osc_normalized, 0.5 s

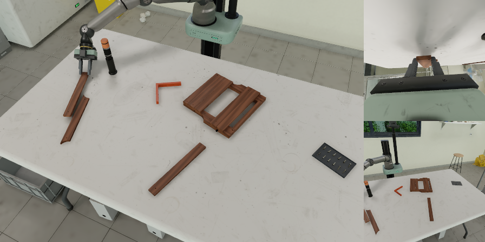R 767 -391 796, 74 27 -62, -34 94 0, 35. Base. Camera 1634 622 1849, -57 -29 -77, -42 91 -3

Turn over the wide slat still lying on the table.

[-0.003, -0.010, 0.013, 0.004, -0.008, 0.003, 0.60, 0.000, 0.000, 0.000]
